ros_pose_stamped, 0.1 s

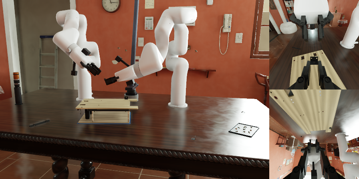R 401 -102 256, 0 76 -64, -100 -1 -1, 31. L 404 -13 205, -3 -93 -37, -100 5 -5, 19. Camera 1505 368 386, -96 -22 -19, -22 97 1
right_pose: {position: {x: 0.4012, y: -0.1017, z: 0.2559}, orientation: {x: -0.645, y: 0.638, z: 0.295, w: 0.301}}
right_gripper: {position: 0.0313}
left_pose: {position: {x: 0.4044, y: -0.0126, z: 0.2046}, orientation: {x: 0.561, y: -0.609, z: 0.402, w: 0.392}}
left_gripper: {position: 0.0188}

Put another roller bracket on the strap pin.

right_pose: {position: {x: 0.3999, y: -0.1271, z: 0.2665}, orientation: {x: -0.692, y: 0.608, z: 0.256, w: 0.294}}
right_gripper: {position: 0.0403}
left_pose: {position: {x: 0.4165, y: 0.0006, z: 0.1994}, orientation: {x: 0.534, y: -0.688, z: 0.378, w: 0.314}}
left_gripper: {position: 0.0112}
